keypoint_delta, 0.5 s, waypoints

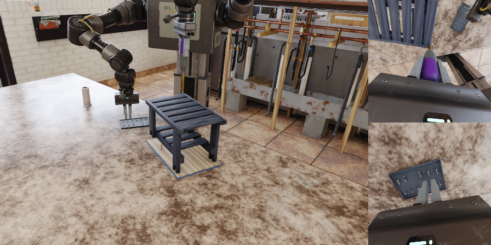R -257 580 1231, 0 100 0, -97 0 -23, 9. L 5 242 1143, -1 100 0, -42 0 91, 33. Base. Camera 624, 1 44 90, 100 -3 0

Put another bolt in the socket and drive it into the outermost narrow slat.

R500500500504500501496500499 L500504500514500470486500529 B500500500
